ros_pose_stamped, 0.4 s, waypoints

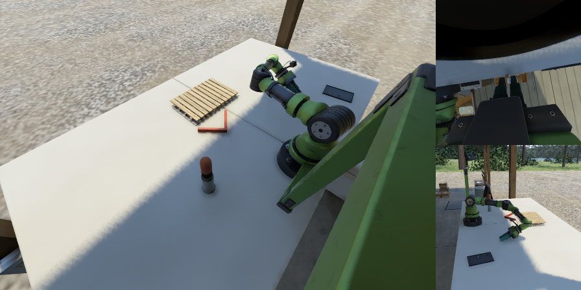R 196 -384 783, -88 4 -48, -4 -100 0, 12. Camera 29 445 1297, 40 -44 -80, -74 -67 0
pose: {position: {x: 0.1958, y: -0.3844, z: 0.7830}, orientation: {x: -0.859, y: 0.016, z: 0.511, w: 0.012}}
gripper: {position: 0.0121}

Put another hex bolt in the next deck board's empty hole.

pose: {position: {x: 0.1958, y: -0.3844, z: 0.7780}, orientation: {x: -0.859, y: 0.014, z: 0.511, w: 0.011}}
gripper: {position: 0.0002}
